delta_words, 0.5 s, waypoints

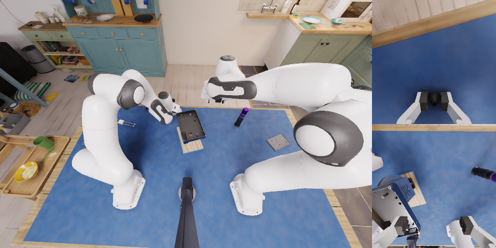R 187 609 575, 0 100 0, 100 0 -3, 80. L -128 885 692, 7 97 22, 96 0 -29, 19. Camera 901, 0 83 55, 100 0 0

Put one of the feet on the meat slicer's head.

R left 48 up 6 near 26 tipaway 4 ccw 10 tipleft 24 close 48 L left 32 up 86 near 29 tipnear 14 ccw 22 tipright 2 close 5
